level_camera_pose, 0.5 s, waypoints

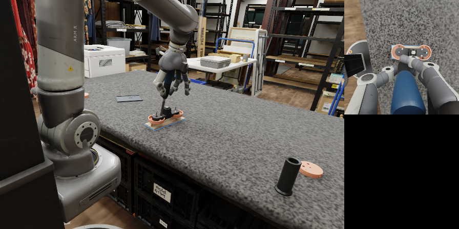R -6 255 827, -15 97 19, 74 -2 67, 19, tips 0 -18 174, 30 3 177, 0 24 176, -30 95 176. Base. Camera 427, 3 40 92, 100 -7 0
R499564457485597519574498567019t500500500i500500500m500500500r500500500 B500500500

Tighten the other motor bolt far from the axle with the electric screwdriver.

R494563461499600504574498567004t500520491i500498500m500472488
